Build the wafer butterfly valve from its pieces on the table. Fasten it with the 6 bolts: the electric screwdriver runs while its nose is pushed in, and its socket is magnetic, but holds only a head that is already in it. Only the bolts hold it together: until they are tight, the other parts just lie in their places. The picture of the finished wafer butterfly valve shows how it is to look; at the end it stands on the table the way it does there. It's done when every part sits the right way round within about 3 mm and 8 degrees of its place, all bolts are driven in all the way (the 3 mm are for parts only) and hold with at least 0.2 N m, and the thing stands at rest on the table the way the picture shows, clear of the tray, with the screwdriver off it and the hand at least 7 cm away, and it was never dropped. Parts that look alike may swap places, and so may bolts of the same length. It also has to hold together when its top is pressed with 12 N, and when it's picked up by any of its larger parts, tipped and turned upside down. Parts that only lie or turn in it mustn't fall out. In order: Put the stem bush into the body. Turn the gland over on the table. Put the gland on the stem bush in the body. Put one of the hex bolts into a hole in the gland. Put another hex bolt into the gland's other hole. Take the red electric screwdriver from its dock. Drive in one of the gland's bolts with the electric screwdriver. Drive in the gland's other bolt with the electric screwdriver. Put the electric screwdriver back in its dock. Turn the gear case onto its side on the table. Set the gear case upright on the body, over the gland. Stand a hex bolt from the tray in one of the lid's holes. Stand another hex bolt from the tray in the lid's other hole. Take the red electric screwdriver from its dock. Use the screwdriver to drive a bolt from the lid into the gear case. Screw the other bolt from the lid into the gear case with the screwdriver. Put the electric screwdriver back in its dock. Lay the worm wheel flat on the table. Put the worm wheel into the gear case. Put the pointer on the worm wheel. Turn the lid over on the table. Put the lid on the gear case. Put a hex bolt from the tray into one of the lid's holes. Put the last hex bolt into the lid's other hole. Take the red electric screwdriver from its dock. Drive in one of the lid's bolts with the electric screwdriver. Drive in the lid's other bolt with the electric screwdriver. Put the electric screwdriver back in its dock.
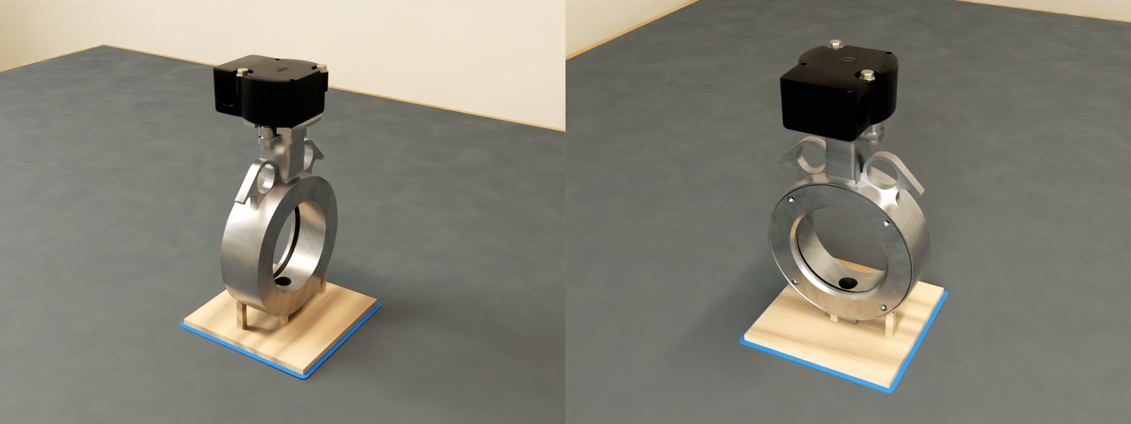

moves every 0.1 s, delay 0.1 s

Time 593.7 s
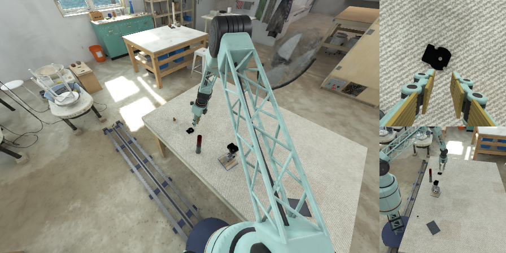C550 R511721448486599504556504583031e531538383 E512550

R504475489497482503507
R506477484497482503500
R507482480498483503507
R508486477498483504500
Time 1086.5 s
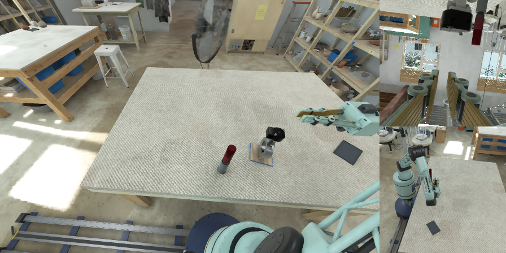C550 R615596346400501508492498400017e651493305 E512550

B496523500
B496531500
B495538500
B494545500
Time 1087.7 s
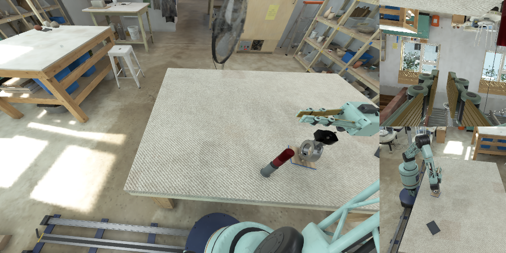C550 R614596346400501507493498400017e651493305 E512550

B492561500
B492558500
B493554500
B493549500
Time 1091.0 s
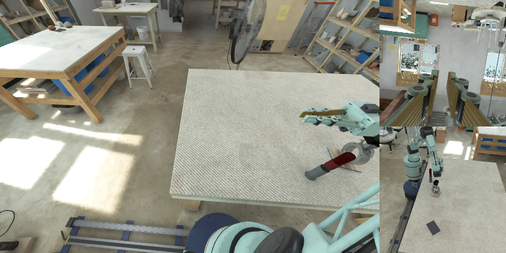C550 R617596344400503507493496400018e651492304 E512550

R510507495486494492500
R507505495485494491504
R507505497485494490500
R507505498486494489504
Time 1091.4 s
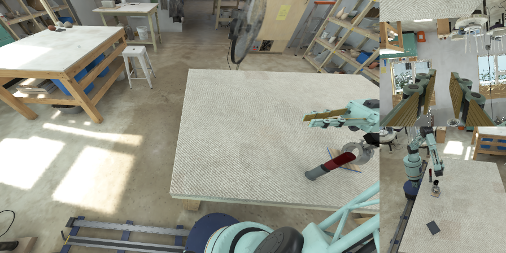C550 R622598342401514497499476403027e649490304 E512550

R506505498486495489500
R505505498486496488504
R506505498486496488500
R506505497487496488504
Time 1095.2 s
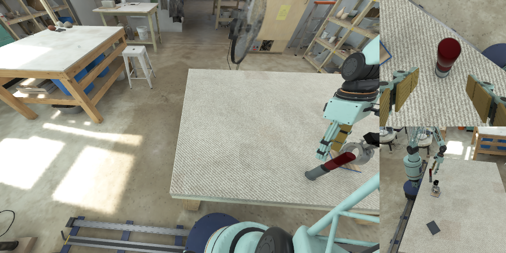C550 R646625323517593466410500456090e592453293 E512550

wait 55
R500501499500500500491
R502505495
R504511490500500500471
R506516486
R507519484501500500483
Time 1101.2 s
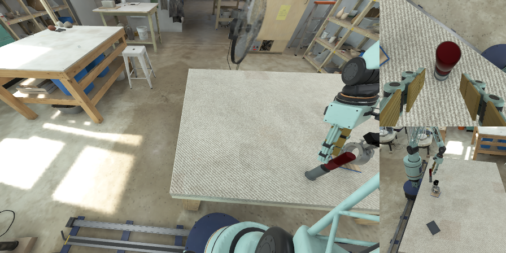C550 R648629320516593466410500456061e593454293 E512550

R507517485
R507512487
R505508491
R503506493
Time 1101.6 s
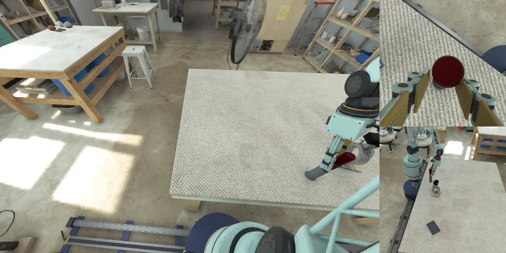C550 R651636314516593467410500456050e599456294 E512550

R501503496
hold
R500499501500500499503
hold
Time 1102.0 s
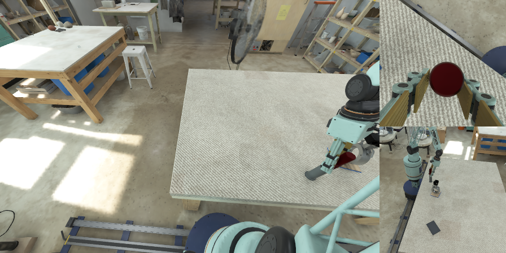C550 R651637312516593467410500456050e600456294 E512550

R500500500499500500496
hold
R500500500500500500500
hold
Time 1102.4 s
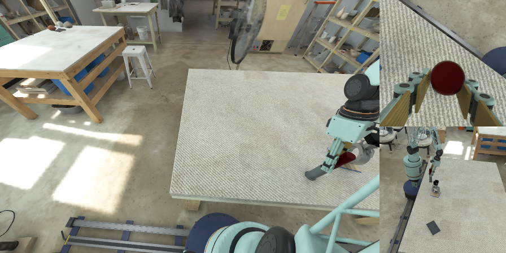C550 R651637312517593466410500456048e600457294 E512550

hold
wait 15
R500500500500500500472
hold
hold
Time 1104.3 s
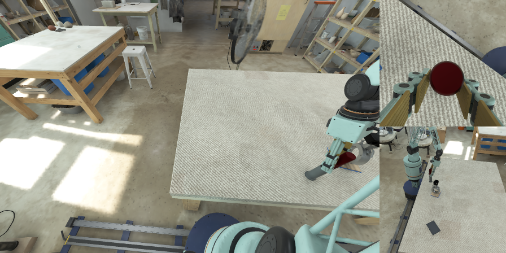C550 R651637312517593466410500456048e600456294 E512550

hold
hold
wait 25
R500499500
R499494500
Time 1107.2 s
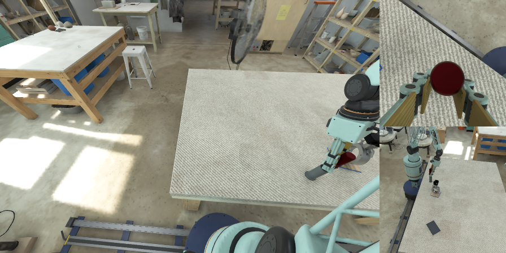C550 R651637312517593466410500456034e600456294 E512550

R499487500
R499482500
R500479500
R501471500
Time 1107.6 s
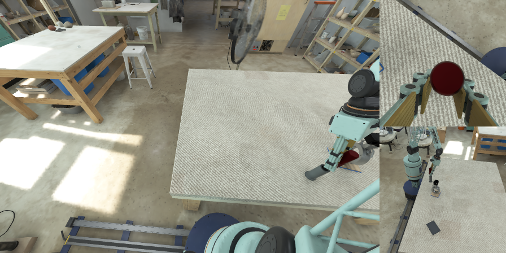C550 R651632312517593467410500456034e597454291 E512550

R501464501
R501462501
R500466501
R502473500
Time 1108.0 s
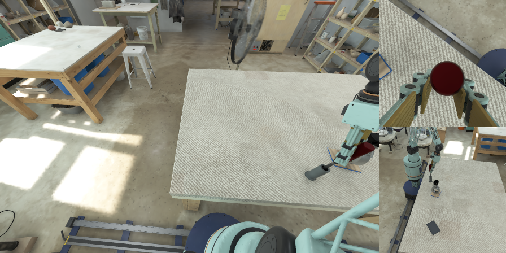C550 R651620313517593467410501456034e589449281 E512550

R506477501
R516478504499499500500
R525476508499498500500
R532475512499496500500
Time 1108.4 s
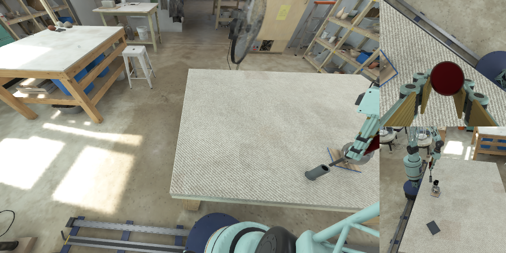C550 R654607314517593467411500455034e586446276 E512550

R537474514499494499500
R539474513500493498500
R538474513501493498500
R537474514500493498500
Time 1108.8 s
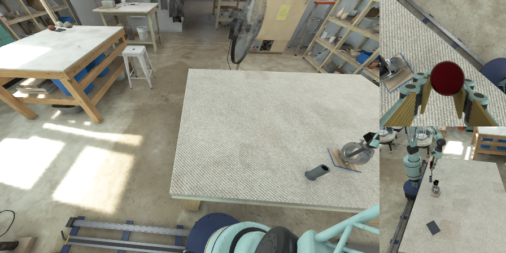C550 R670596319518593468414499449034e590447276 E512550

R538474516500493498500
R539475516499493498500
R538476514500493498500
R535480513500494498500
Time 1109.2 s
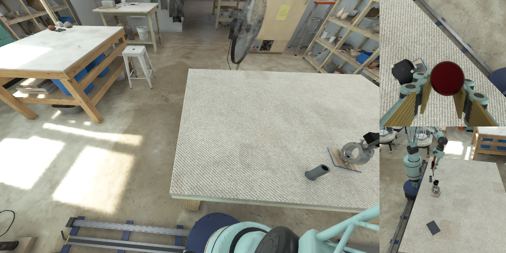C550 R684586325520593470419499442034e595449277 E512550

R531483510500495498500
R526487509
R520492507500498498500
R513499505
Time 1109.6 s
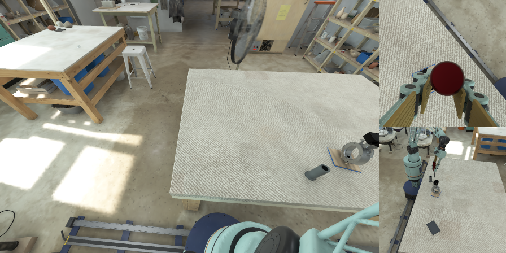C550 R700577330522593472424499435034e601452280 E512550

R506502503
R502502501
R500500500500500499500
hold
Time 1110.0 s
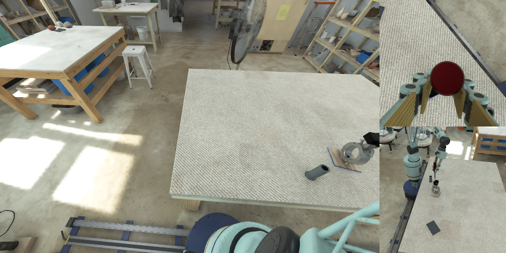C550 R704577332524593472425500434034e603453282 E512550

hold
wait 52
R500500500
R500505500
R501509500
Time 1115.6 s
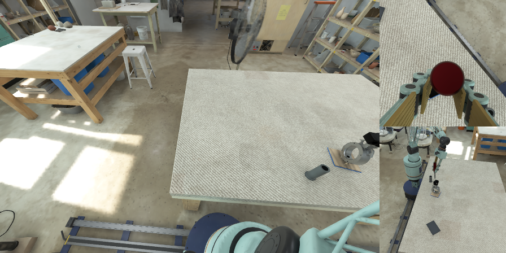C550 R704577332524593472424500434034e603453282 E512550

R501510501499500500500
R500508501
R500506501
R500504500
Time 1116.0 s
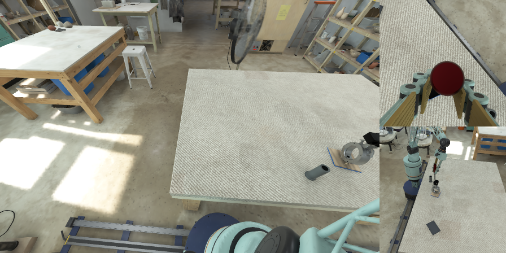C550 R704581332524593471424499435034e605454283 E512550

R500503500
hold
R499501500
hold
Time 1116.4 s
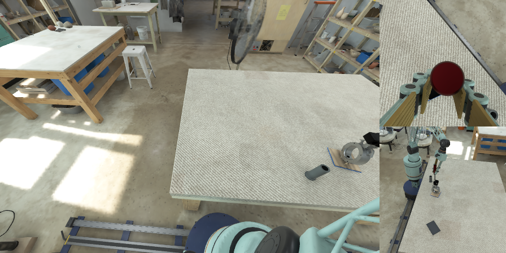C550 R705583332524593471424499435034e605455284 E512550

R500501500
R500500500
R500500500
hold
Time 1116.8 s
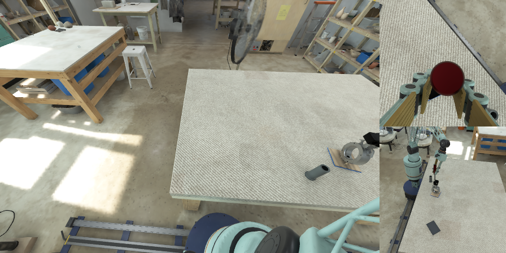C550 R704584332524593471424499435034e606455284 E512550

hold
R500499500
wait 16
R500500500
hold
R500501500
hold
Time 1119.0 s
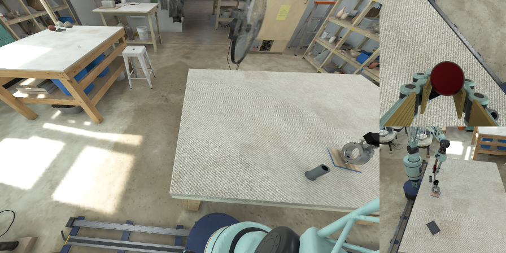C550 R705585332524593471424499435034e606455284 E512550

R499500500
R499500500
R500500500
R500500500
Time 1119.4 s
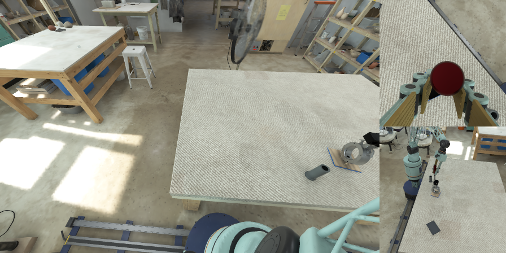C550 R704585332524593471424499435034e606455284 E512550

hold
hold
hold
hold
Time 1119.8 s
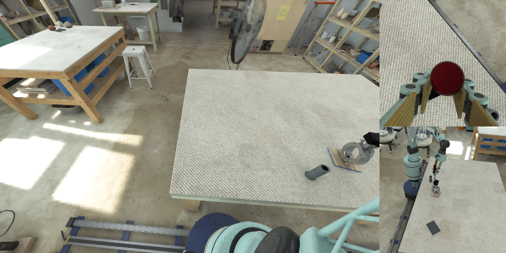C550 R704586332524593471424499435034e606455284 E512550

hold
hold
R500500500
R500502500
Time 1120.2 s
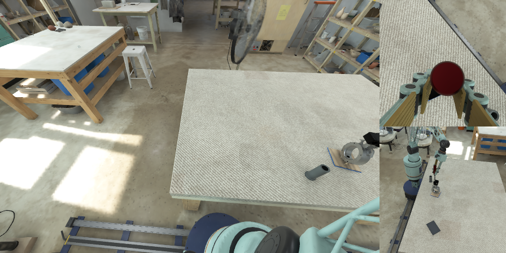C550 R704585332524593471424499435034e606455284 E512550

R500504500
R500506500
R500506500
hold
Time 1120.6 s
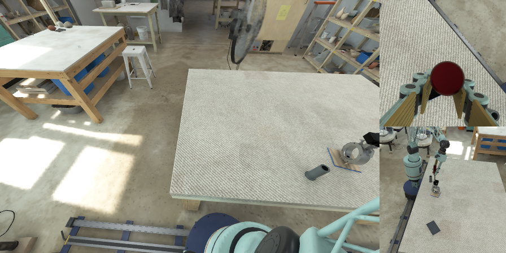C550 R705586332525592471424500435034e606455285 E512550

hold
R500504500
R500505500
hold
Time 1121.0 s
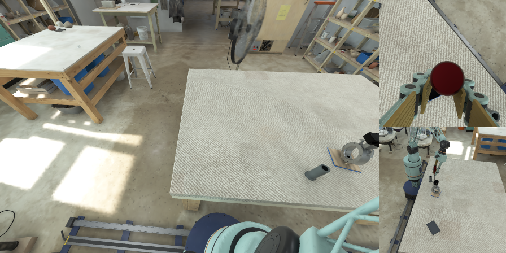C550 R705587332525592471424499434034e606455285 E512550

hold
R500505499
hold
hold
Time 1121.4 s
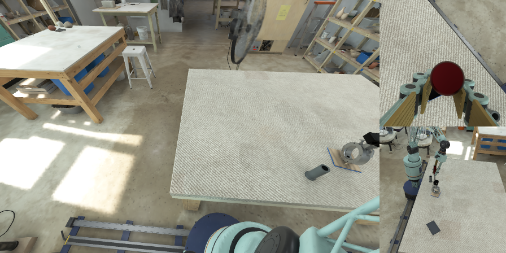C550 R705587332525592471424499434034e607455285 E512550

hold
R499505500
hold
hold
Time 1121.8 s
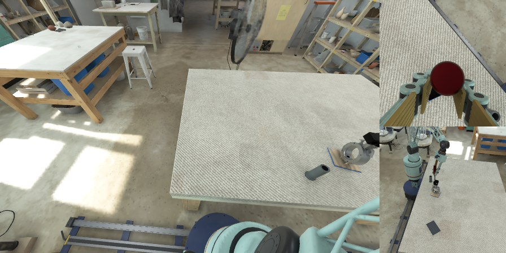C550 R705587332525592471424500434034e607455285 E512550

R500505499
hold
R500505500
R500505500
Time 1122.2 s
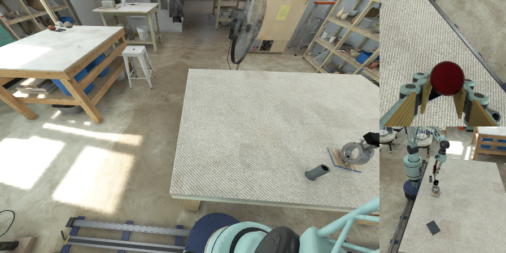C550 R705588332525592471424500434034e607455285 E512550

hold
R500506499
hold
hold
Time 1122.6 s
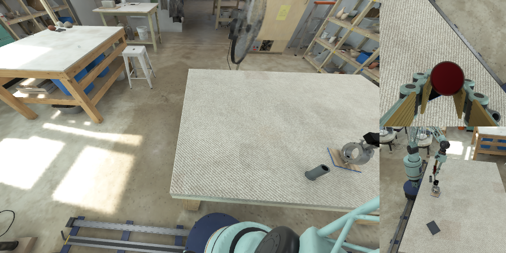C550 R705588332525592471424500434034e607455285 E512550

R500505500
hold
hold
R500506499
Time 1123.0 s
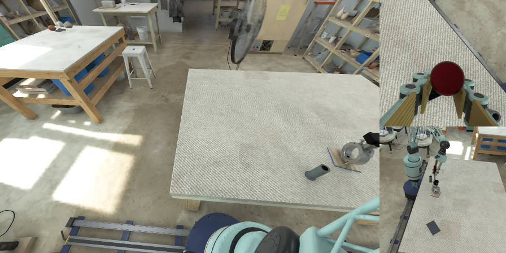C550 R705588332525592471424499434034e607456285 E512550

hold
hold
hold
R500506500
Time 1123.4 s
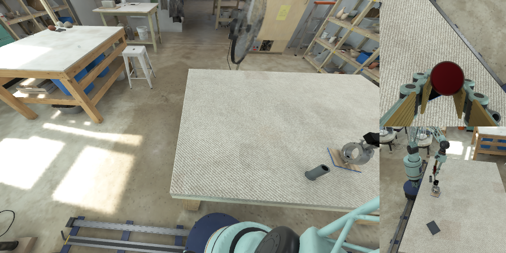C550 R705588332525592471425500434034e607455285 E512550

hold
hold
hold
hold
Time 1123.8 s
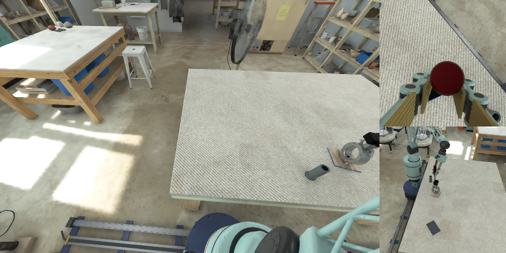C550 R705588332525592471424499434034e607456285 E512550

hold
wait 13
R500501499
R500495499
R499490499
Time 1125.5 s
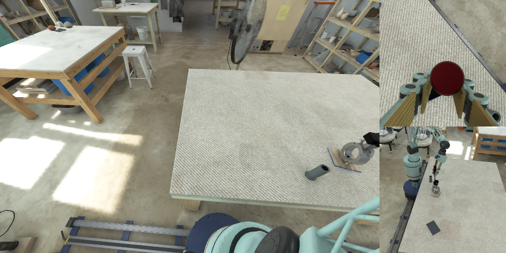C550 R705588332525592471424499434034e607455285 E512550

R499486500
R502481502
R506482504
R514484507
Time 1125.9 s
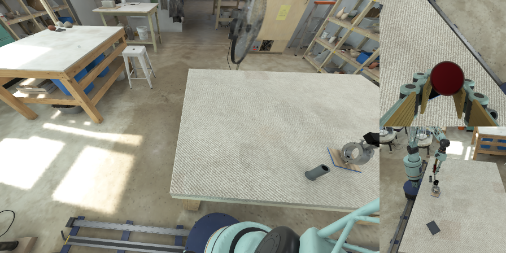C550 R705582332525593472425500434034e605454283 E512550

R523486510499500499500
R524490512
R520495511
R513500508
